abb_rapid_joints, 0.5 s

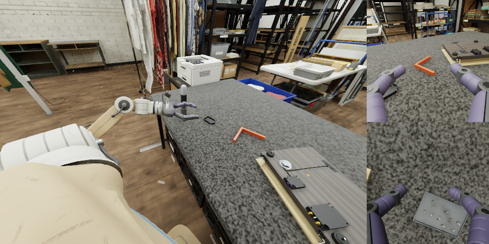R joints 124 53 -123 85 -72 4 -130, 494 -475 881, 30 -12 -95, -33 -94 1, 65, tips 0 -41 146, 0 40 147. L joints -2 53 26 108 -50 21 145, 459 355 952, 72 -69 -11, -69 -72 0, 70, tips 0 43 146, 0 -43 146. Torso joints 385. Base. Head 45 39. Camera 94 61 1265, 55 55 -63, 71 -71 0
T_ROB_R: MoveAbsJ [124.2,53.0,-123.2,85.5,-71.6,3.7,-130.2], vmax, fine, tool0;
T_ROB_R: g_MoveTo 64.9;
T_ROB_R: Set_thumb [0.0,-41.2,145.8];
T_ROB_R: Set_index [0.0,40.3,146.7];
T_ROB_L: MoveAbsJ [-2.4,52.9,26.1,107.7,-50.1,21.5,144.9], vmax, fine, tool0;
T_ROB_L: g_MoveTo 69.9;
T_ROB_L: Set_thumb [0.0,43.4,146.2];
T_ROB_L: Set_index [0.0,-43.1,146.4];
Set_torso [384.5];
Set_base [0.0,0.0,0.0];
Set_head [45.1,38.8];

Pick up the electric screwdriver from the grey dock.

T_ROB_R: MoveAbsJ [124.1,52.9,-123.2,85.4,-71.6,3.7,-130.2], vmax, fine, tool0;
T_ROB_R: g_MoveTo 65.4;
T_ROB_R: Set_thumb [0.0,-41.6,145.8];
T_ROB_R: Set_index [0.0,41.0,146.7];
T_ROB_L: MoveAbsJ [-17.6,46.0,46.5,109.8,-48.9,15.1,144.4], vmax, fine, tool0;
T_ROB_L: g_MoveTo 70.3;
T_ROB_L: Set_thumb [0.0,43.9,146.2];
T_ROB_L: Set_index [0.0,-43.3,146.4];
Set_head [44.9,38.8];
